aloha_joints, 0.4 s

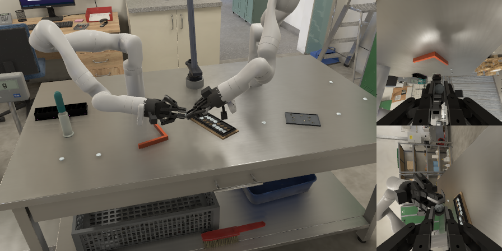R joints -51 72 -44 114 -61 42 70, 507 -176 138, 26 95 -17, -5 -17 -99, 18. L joints 12 57 -20 77 -51 52 -63, 526 -135 141, -21 -79 -58, 97 -26 0, 18. Camera 1579 -364 778, -82 17 -54, 21 98 -2
[0.216, 0.988, -0.340, 1.344, -0.888, 0.916, -1.105, 0.21, -0.887, 1.249, -0.768, 1.991, -1.066, 0.737, 1.230, 0.21]

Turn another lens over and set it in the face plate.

[0.217, 0.987, -0.340, 1.344, -0.888, 0.916, -1.107, 0.38, -0.887, 1.249, -0.768, 1.991, -1.065, 0.738, 1.229, 0.16]
